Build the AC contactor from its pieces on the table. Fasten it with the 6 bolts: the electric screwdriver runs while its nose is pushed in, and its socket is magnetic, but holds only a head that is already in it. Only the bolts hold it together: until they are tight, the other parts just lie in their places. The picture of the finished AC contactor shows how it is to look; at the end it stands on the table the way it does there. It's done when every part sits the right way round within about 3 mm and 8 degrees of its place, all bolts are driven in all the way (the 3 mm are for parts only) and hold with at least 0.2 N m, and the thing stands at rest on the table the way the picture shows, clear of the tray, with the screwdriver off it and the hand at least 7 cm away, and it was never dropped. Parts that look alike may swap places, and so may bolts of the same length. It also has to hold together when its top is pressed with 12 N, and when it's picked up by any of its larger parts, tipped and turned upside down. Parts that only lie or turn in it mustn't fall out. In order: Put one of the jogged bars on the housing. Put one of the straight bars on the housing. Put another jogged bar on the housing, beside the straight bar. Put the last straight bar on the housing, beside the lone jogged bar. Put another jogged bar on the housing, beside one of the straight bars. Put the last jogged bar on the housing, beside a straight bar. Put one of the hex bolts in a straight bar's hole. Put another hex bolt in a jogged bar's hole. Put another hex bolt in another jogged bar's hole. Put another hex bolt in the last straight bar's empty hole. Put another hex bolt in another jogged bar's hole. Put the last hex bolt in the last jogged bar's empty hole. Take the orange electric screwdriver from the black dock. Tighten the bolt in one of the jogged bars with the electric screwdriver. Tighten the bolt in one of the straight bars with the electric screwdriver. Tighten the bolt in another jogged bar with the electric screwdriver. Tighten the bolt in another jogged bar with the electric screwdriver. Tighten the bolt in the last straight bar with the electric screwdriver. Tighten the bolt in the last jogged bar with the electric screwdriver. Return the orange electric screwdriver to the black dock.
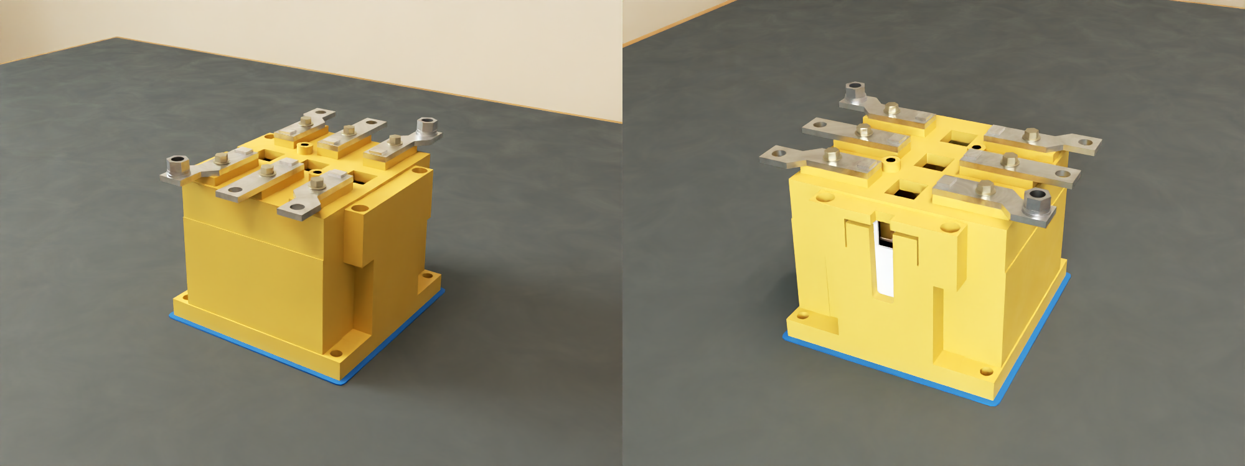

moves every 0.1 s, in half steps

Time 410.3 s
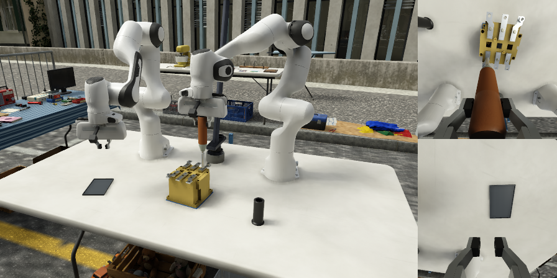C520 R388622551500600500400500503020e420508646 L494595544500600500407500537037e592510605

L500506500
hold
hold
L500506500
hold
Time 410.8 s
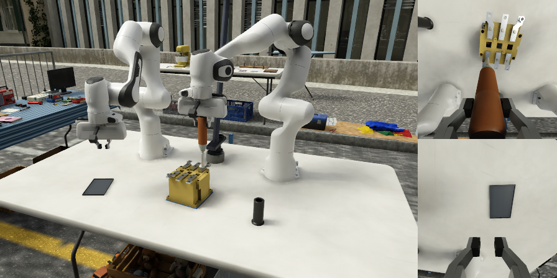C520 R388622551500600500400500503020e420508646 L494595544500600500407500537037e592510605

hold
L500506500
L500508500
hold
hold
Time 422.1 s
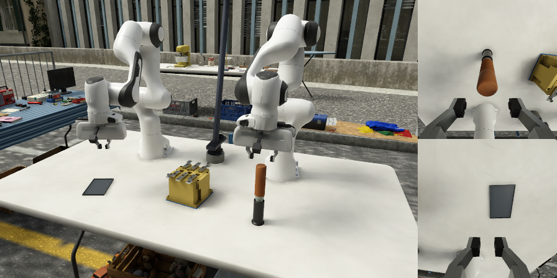C520 R388622551500600500400500503020e420508646 L546608490500600500407500537060e590508590

hold
hold
hold
hold
hold
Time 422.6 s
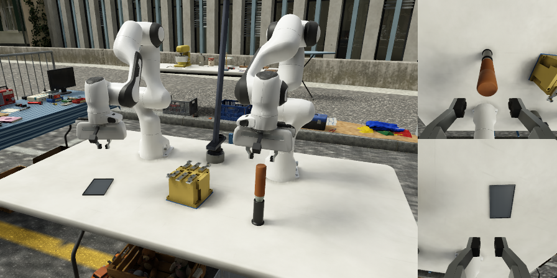C520 R388622551500600500400500503020e420508646 L546609490500600500407500537060e590508590

done
